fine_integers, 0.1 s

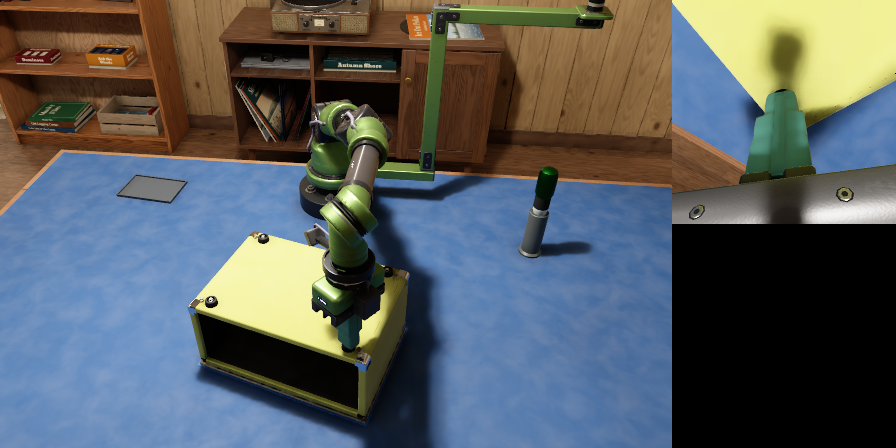R 578 101 171, 0 0 -100, -78 63 0, 0. Camera 1140 166 814, -78 -11 -61, -13 99 -1
57811,10080,17087,13516,-28325,32,0

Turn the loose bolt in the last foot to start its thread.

57810,10081,17287,13640,-28265,32,0
